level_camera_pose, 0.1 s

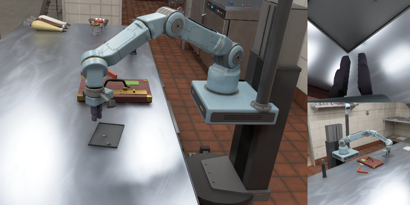R -172 548 1004, 1 100 -2, -54 -1 -84, 15. Base. Camera 586, 3 43 90, 100 -7 0
R457637501501600498446499416015 B500500500

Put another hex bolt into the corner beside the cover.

R460637495504600497460499408015
